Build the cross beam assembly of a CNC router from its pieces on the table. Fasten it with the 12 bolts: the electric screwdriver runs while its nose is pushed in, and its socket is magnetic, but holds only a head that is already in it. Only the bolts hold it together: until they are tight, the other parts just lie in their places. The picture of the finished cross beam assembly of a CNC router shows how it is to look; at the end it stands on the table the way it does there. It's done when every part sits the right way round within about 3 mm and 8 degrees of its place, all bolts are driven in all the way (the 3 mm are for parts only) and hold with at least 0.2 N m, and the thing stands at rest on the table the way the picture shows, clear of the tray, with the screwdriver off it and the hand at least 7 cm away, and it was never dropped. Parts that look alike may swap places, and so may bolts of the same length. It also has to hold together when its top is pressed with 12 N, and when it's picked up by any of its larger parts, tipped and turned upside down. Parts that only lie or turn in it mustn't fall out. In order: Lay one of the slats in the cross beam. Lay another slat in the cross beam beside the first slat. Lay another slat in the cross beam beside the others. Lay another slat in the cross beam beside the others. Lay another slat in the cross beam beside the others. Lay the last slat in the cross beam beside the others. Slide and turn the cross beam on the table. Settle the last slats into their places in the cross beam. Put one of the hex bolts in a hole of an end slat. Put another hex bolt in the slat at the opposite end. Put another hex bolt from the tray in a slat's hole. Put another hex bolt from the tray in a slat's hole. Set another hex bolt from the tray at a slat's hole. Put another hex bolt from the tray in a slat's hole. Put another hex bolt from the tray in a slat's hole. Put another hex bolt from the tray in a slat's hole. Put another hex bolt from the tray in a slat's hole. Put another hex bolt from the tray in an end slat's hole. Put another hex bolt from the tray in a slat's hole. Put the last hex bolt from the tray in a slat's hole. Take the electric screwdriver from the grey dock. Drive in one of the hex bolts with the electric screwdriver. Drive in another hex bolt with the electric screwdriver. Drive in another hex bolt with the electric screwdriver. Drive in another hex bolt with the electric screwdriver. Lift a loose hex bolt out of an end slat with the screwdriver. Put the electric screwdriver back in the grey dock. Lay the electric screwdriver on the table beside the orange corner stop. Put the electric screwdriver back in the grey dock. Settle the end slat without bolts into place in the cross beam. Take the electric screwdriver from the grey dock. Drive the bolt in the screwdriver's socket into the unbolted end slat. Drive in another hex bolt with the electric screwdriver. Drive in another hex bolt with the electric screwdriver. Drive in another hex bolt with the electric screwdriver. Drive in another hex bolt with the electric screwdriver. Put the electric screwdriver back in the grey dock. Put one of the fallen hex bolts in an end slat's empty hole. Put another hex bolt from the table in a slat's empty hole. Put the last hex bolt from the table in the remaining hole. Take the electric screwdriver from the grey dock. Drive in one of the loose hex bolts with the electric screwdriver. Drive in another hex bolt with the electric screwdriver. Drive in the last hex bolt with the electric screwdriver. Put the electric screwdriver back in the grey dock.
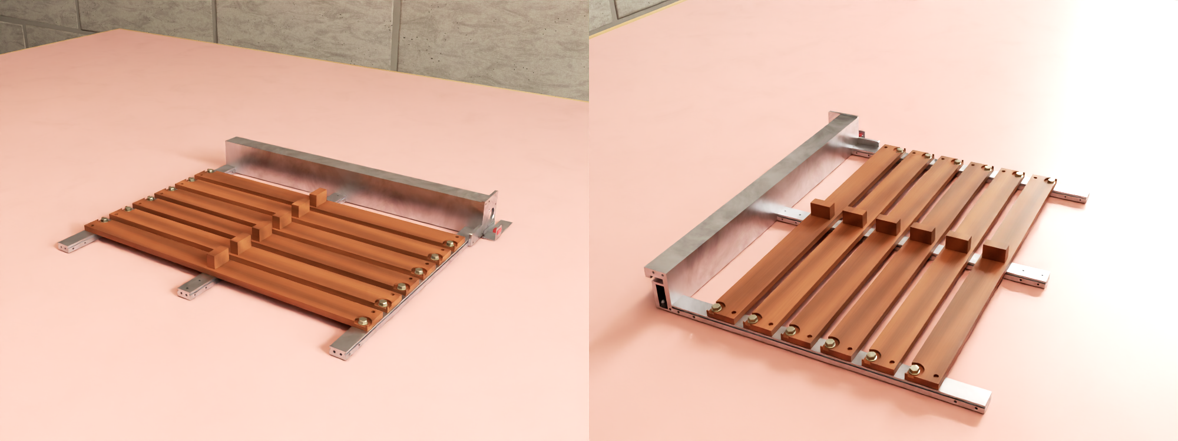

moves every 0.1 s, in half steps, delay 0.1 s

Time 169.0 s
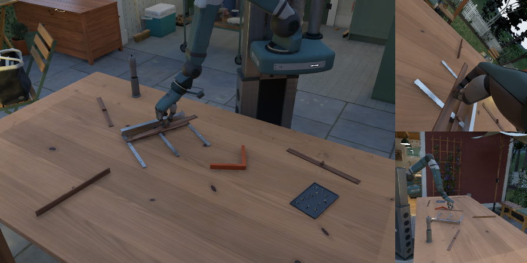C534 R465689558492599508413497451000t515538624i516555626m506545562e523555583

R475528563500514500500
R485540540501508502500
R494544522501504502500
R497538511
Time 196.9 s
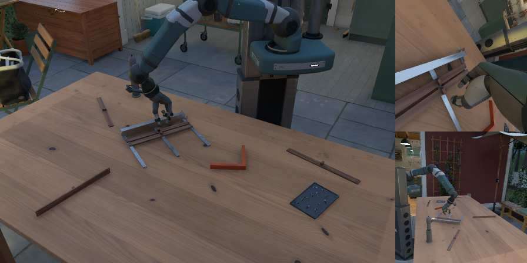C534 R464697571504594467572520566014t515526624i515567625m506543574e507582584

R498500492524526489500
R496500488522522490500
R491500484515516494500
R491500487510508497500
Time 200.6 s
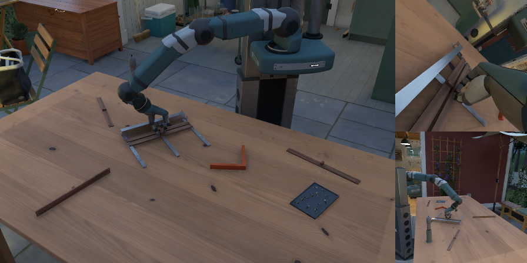C534 R460709570507599486588500548001t515535624i516560625m506543574e504607582

Rt500504500i500495500
Rt500504500i500497500
Rt500502499
Rt501505498i501494498m500500498
Rt501507497i502492497m500500497
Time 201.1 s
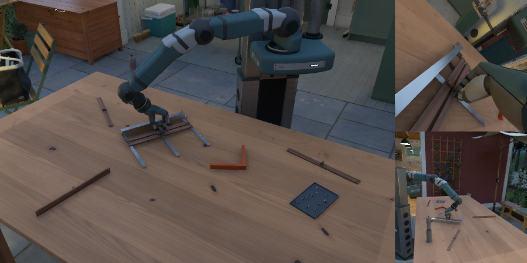C534 R460709570507599486588500548000t515538625i516558626m506543574e504607582

Rm500500497
Rt500508498i501492497m500500497
Rm500500497
Rt501508498m500500497
Rm500500497
Rm500500497
Rm500500497
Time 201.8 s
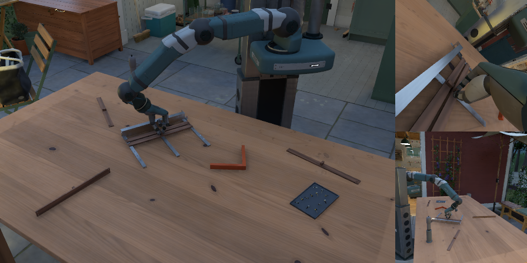C534 R460709570507599486588500548000t515539624i516557625m507544567e504607582

Rm500500497
R500498500
R500494500m500501498
R501492502
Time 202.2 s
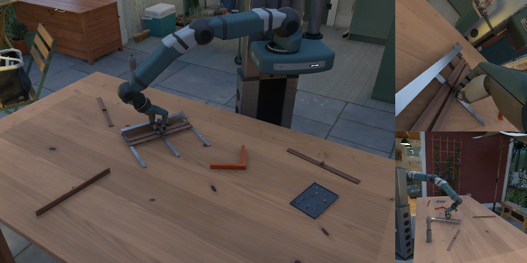C534 R460708570507599486588500548000t515539624i516557625m507544564e504607582

R501488502
R500480500
R500470500
R500464500
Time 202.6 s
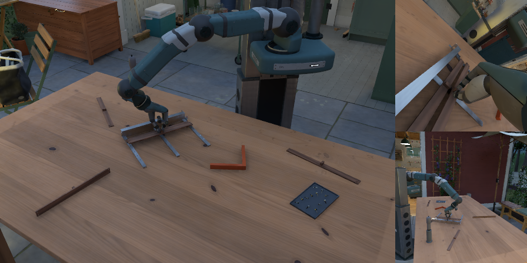C534 R460705570507599486588500548000t515539624i516557625m507545563e504604582

R500460500
R500462500
R499468498
R500478500
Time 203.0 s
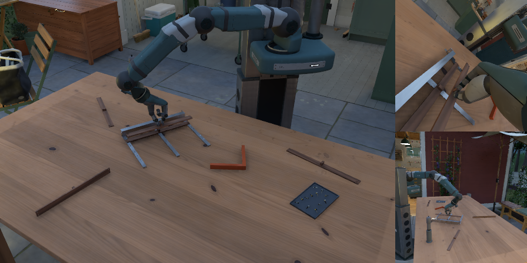C534 R460697570507599486588500548000t515539624i516557625m507545563e504597582

R500488500
hold
R502498499
hold
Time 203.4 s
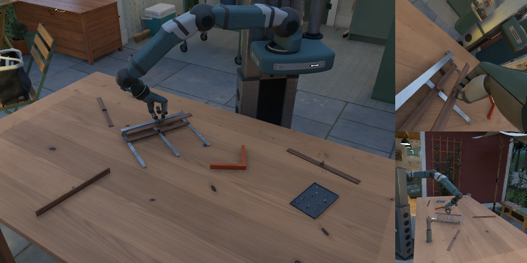C534 R460694570507599486588500548000t515539624i516557625m507545563e505594582

R500500500
hold
hold
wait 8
R500498500498498501500
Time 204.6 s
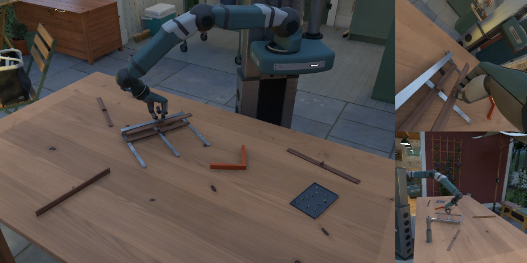C534 R460694570507599486588500548000t515539624i516557625m507545563e505594582

R501492502495494503500
R502486504490490503500
R502482504487484505500
R502482504483480507500
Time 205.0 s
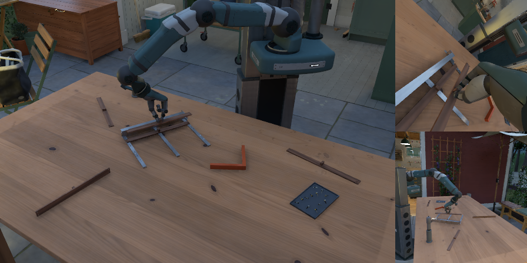C534 R460693571506598481585505553000t515539624i516557625m507545563e505591583

R500480504480478509500
R501480506480476509500
R503480505481474508500
R502480504481474508500
